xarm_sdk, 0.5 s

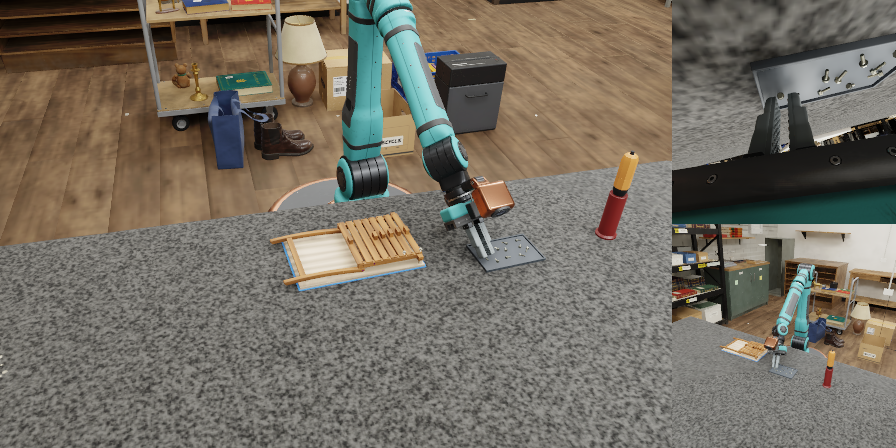R 664 -84 21, 69 4 -73, 5 99 10, 10. Base. Camera 1378 -929 855, -69 43 -58, 53 85 0
arm.set_servo_cartesian([664.2, -84.4, 21.5, 172.0, 42.9, 171.5])
arm.set_gripper_position(77)
base.move(0.0, 0.0, 0.0)

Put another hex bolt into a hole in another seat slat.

arm.set_servo_cartesian([664.8, -84.6, 20.0, 172.0, 42.9, 171.3])
arm.set_gripper_position(0)
